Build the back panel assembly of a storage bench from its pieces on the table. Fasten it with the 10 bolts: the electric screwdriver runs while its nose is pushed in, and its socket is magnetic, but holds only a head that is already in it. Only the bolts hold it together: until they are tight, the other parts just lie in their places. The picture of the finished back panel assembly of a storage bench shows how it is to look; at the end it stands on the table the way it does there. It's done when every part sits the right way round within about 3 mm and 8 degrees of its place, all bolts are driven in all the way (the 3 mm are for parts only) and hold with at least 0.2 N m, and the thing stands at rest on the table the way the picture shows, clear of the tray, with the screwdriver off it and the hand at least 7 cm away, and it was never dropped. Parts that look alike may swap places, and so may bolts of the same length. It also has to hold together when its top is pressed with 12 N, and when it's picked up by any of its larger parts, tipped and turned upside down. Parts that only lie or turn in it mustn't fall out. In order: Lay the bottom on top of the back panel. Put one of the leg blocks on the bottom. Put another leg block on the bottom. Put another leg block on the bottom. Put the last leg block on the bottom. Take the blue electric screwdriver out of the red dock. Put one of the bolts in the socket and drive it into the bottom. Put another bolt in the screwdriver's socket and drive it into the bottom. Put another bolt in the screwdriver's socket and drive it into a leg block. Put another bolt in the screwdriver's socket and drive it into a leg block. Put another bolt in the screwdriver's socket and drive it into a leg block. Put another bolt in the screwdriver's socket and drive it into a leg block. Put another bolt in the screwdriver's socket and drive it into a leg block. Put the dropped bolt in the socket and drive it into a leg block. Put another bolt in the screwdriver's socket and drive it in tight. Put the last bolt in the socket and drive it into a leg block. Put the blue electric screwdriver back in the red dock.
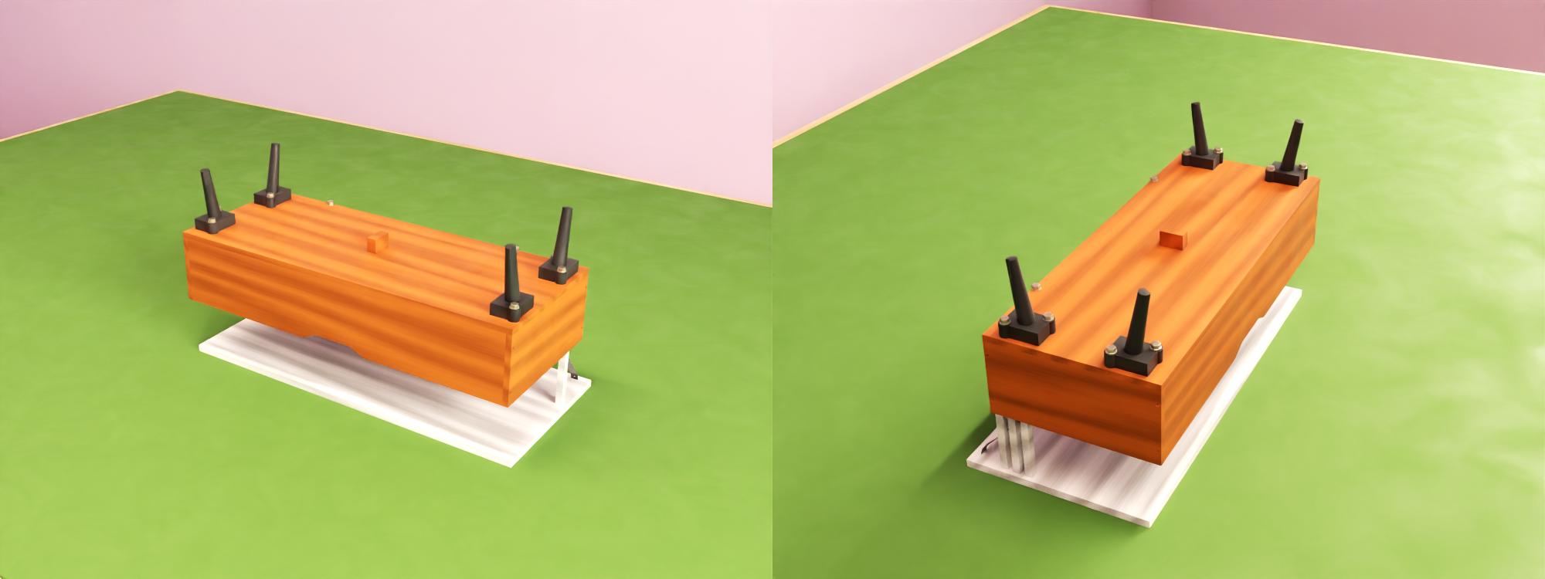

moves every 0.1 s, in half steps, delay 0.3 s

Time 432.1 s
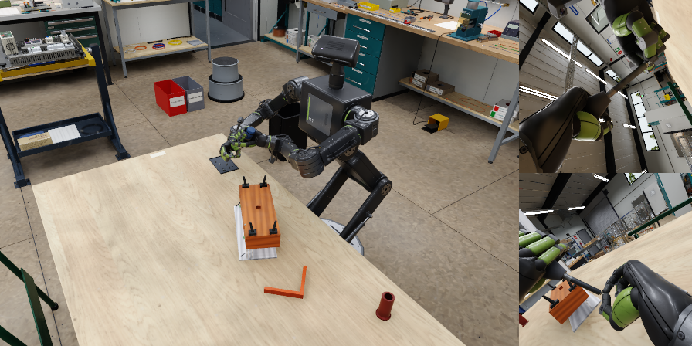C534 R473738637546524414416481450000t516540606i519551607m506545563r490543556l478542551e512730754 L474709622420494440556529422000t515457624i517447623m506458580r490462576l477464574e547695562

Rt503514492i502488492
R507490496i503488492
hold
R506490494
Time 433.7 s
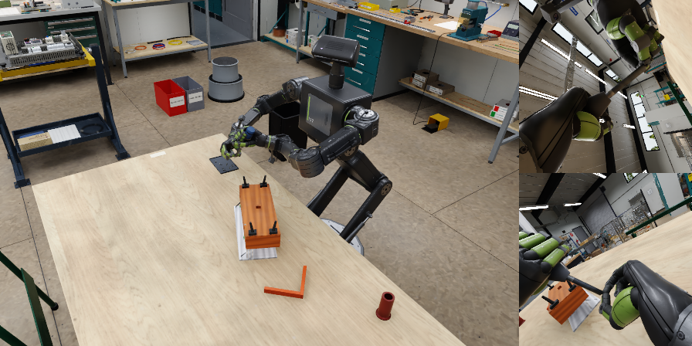C534 R474736637545526414415483450000t517541606i519550607m506544566r490542559l479541553e509725756 L473709622420494440556528422000t515457624i517447623m506458580r490462576l477464574e547694562

Rt502509495i501492495
Ri499494496r500501499
R507496496501500502500t502506497i499497497 Lt501488496
Rt502507497i500496497r500501500
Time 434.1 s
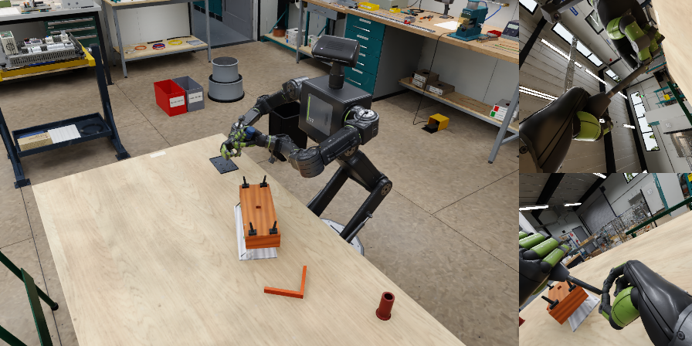C534 R474737637544527414415483450000t517541606i522549607m506544567r490541560l478541554e509725756 L474708622420494440556528422000t515457624i517447623m506458580r490462576l477464574e547694562

Rt502508496i500495496r500500501
Rt502510495i500492495r500499500
Rm500500499r500500499l500500499
hold
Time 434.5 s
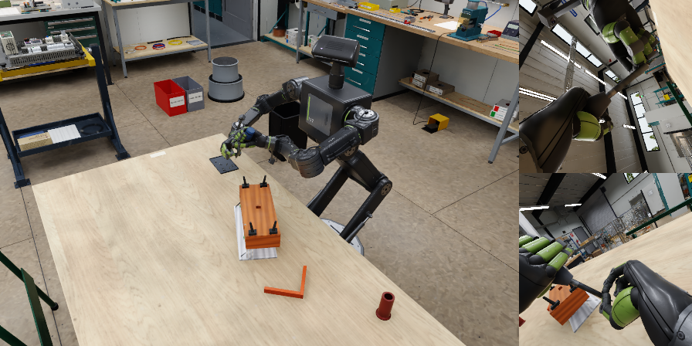C534 R474735637544527414415482450000t517542606i521550607m506544567r490542559l478541554e509725756 L473710622420493440556527422000t515457624i517447623m506458580r490462576l477464574e547695562

Rt503509495
Ri501492495m500500499r500500499
hold
Ri501491494
Rt503510494
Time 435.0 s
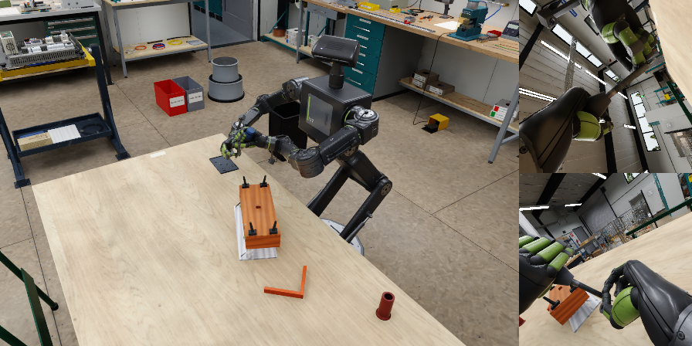C534 R474735637544527414415482450000t516542606i520550607m507544566r490542559l478541553e509725756 L473710622420493440556527422000t515457624i517447623m506458580r490462576l477464574e547695562

hold
hold
Ri501491494
hold
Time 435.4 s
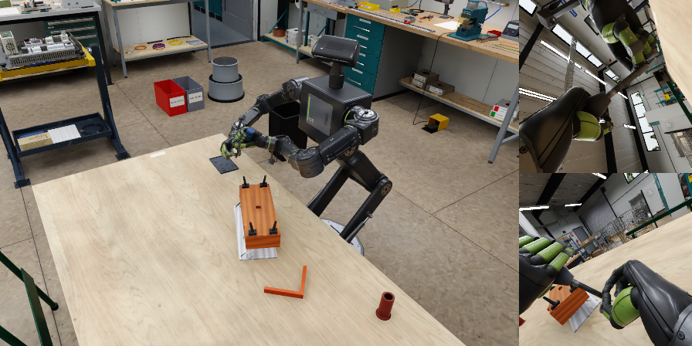C534 R474735637544527414415482450000t516542606i520550608m507544565r490542558l478541553e509725756 L473710622420493440556527422000t515457624i517447623m506458580r490462576l477464574e547695562

hold
hold
hold
hold
Lt502487495
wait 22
R502504499
R500508500
R500510500
R499510503
R501508502t503507495i501494495m500500501r500500501
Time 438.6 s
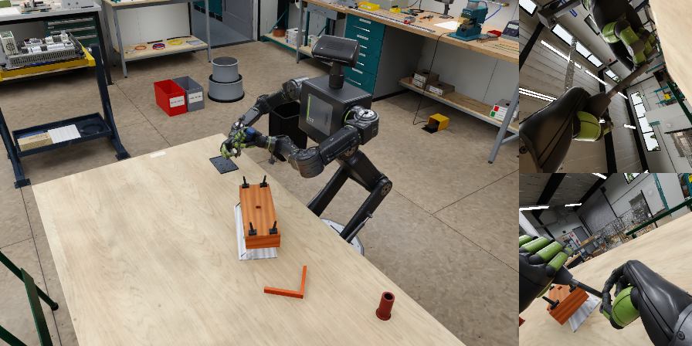C534 R474736637544527414415482450000t516542606i520550608m507544565r490542558l478541553e509725756 L473710622420493440556527422000t516457624i517447623m506458580r490462576l477464574e547695562

R503506501t502500498i500501498m500499505r500498503l501499504 Lt501486495
R497500511t502494500i499508500m500500506r500499507l500499503 L510482497t501487495
R488492526504498502500t502493501i499509501r500499506 L517466490
R480492533512492509500m500501503r500500504l500500502 L522450475502498496500
